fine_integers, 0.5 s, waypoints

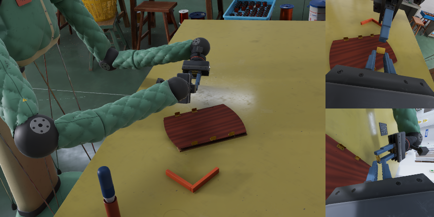R 719 82 922, 0 89 -46, 0 46 89, 13. L 719 132 895, 0 -89 -45, -100 0 0, 22. Camera 1040 -1171 1655, -28 80 -54, 96 28 -9
71917,8223,92242,-31,26823,16335,1300,71939,13203,89547,15494,-15474,9505,2179

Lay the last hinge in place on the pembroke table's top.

71994,10524,90846,-28,26827,16337,1300,71955,13240,89526,15498,-15484,9491,0
